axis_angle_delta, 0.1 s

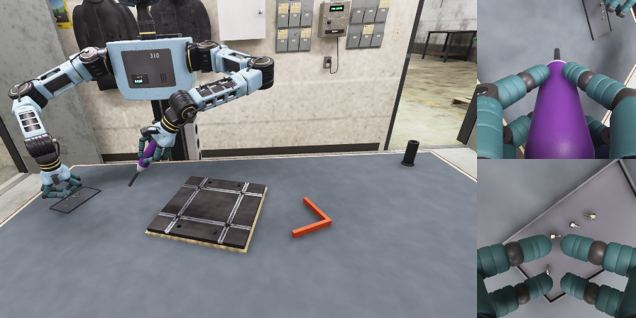R 411 -298 33, -15 -9 -98, -57 82 2, 6, tips 19 -11 109, 19 11 109, -19 11 109, -19 -11 109. L 436 56 191, -4 -65 -76, -58 -60 55, 9, tips 21 12 130, 19 -13 130, -19 -7 128, -19 7 128. Base. Camera 1162 385 548, -89 -4 -46, -2 100 -5

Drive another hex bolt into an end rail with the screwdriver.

right position: 0.4 -0.3 -1.4; rotation: -0.41 0.05 -0.91 3.8; gripper: 0.5; thumb: 0.0 0.1 0.0; index: 0.0 0.0 0.0; middle: 0.0 -0.1 0.0; ring: 0.0 0.0 0.0
left position: 1.9 2.6 1.7; rotation: 0.47 -0.53 -0.71 18.3; gripper: 0.0; thumb: -0.2 -1.1 -0.5; index: 0.0 2.0 -1.0; middle: 0.0 1.4 -0.8; ring: 0.0 -1.4 -0.7
base: 0.0 0.0 0.0
